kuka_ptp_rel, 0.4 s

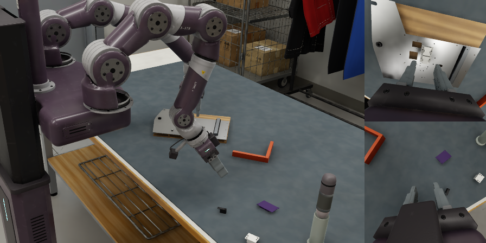R joints 12 48 38 115 13 -54 -5, 374 -293 98, 47 -28 -84, -32 -94 13, 43. L joints -7 74 21 40 1 45 -130, 580 122 73, -1 -1 -100, 70 -72 0, 46. Torso joints 807. Base. Camera -415 -1152 845, 53 72 -45, 81 -59 2

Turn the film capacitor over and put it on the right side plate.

R: PTP_REL {A1 -5.03, A2 5.64, A3 5.47, A4 -4.91, A5 15.58, A6 -9.65, A7 20.20}
R: GRIP(47.1)
